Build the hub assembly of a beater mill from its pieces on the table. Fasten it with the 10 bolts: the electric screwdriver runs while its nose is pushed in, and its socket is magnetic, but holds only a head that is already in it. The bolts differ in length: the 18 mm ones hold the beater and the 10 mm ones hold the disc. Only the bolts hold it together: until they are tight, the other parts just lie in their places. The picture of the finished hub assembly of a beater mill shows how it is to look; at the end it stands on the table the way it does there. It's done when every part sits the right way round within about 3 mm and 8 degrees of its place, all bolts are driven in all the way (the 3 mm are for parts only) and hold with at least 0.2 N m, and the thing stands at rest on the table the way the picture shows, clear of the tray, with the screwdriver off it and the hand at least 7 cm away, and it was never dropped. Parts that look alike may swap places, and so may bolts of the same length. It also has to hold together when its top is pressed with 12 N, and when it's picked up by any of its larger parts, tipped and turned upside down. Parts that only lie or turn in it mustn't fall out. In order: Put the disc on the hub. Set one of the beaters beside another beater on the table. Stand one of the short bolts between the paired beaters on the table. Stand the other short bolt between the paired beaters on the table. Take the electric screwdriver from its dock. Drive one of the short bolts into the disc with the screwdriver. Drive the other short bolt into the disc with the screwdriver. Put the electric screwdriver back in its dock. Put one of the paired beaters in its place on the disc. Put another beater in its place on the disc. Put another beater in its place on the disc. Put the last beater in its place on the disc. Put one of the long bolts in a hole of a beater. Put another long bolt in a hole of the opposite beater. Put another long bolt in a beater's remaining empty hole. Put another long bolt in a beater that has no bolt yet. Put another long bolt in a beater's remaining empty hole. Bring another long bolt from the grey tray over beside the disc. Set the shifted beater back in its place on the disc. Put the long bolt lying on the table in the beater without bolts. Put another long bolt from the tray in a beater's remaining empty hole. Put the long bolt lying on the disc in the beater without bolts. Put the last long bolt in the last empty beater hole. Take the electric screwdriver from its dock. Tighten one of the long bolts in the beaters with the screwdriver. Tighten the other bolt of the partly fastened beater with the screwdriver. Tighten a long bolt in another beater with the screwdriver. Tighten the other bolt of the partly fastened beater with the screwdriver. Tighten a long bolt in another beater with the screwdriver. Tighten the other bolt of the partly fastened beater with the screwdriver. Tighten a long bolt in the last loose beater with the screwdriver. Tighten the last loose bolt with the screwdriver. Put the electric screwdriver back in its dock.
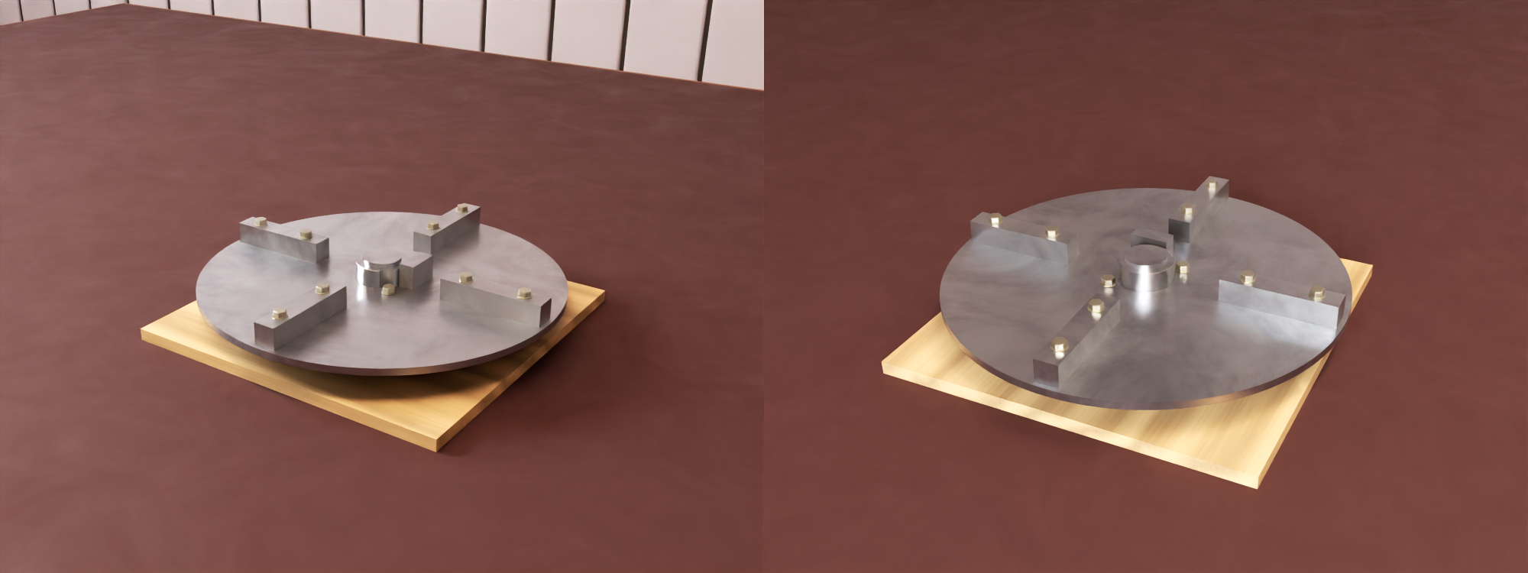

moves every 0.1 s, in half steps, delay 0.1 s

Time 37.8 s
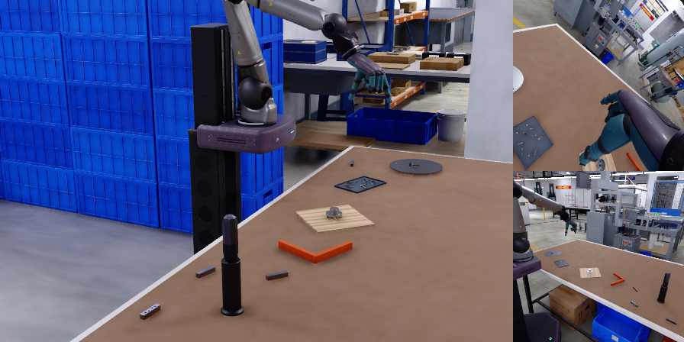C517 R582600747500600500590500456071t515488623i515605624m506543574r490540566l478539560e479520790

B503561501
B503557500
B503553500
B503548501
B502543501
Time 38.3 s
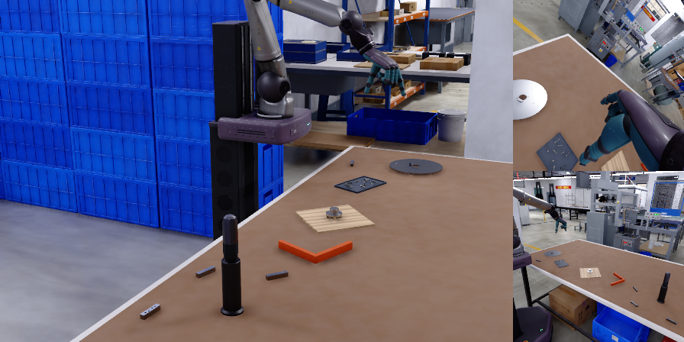C517 R598600774500600500590500456071t515488623i515605624m506543574r490540566l478539560e495520818

B502537501
B501531500
B501525500
B501518500
B501512500
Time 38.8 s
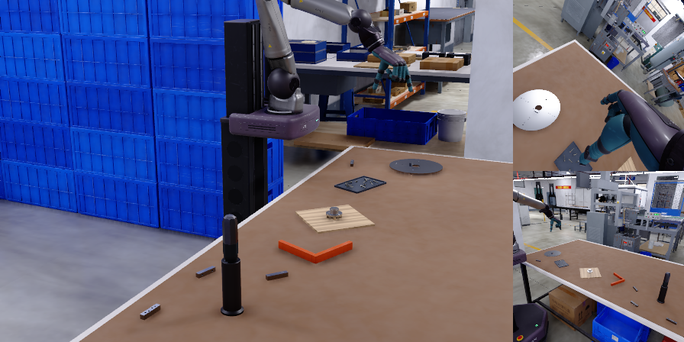C517 R606600790500600500590500456071t515488623i515605624m506543574r490540566l478539560e504520835

hold
hold
hold
hold
hold
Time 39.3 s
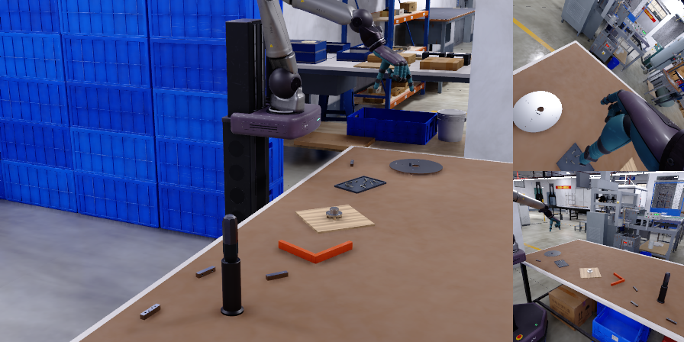C517 R607600791500600500590500456071t515488623i515605624m506543574r490540566l478539560e506520837

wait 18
R499498503
R502496506502500499500t500502501i500496501e495502492
R508504512505502497500t500507501i500492502e493504483
R514516522510504493500t500514504i500482504m500500498r500500499l501500498e497506473
R524540532514504493500t500527504i501470502m500500497r500500497l501500497
